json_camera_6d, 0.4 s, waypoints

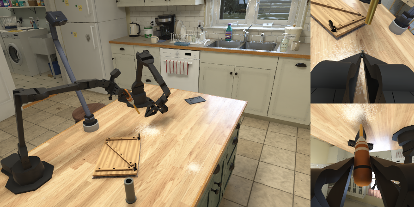R -167 -49 1292, 70 29 66, -60 -26 75, 31. L -57 80 1429, -67 74 -8, -61 -48 63, 3. Camera 784, -5 -90 -44
{"right": {"position": [-0.167, -0.049, 1.292], "rotation": [-0.388, 0.922, 0.007, -0.602, -0.259, 0.755], "gripper": 0.031}, "left": {"position": [-0.057, 0.080, 1.429], "rotation": [-0.429, -0.469, -0.772, -0.607, -0.483, 0.631], "gripper": 0.003}}

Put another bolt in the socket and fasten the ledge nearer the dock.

{"right": {"position": [-0.168, -0.050, 1.295], "rotation": [-0.388, 0.922, 0.007, -0.602, -0.259, 0.755], "gripper": 0.027}, "left": {"position": [-0.079, 0.075, 1.410], "rotation": [-0.331, -0.439, -0.835, -0.634, -0.552, 0.541], "gripper": 0.002}}
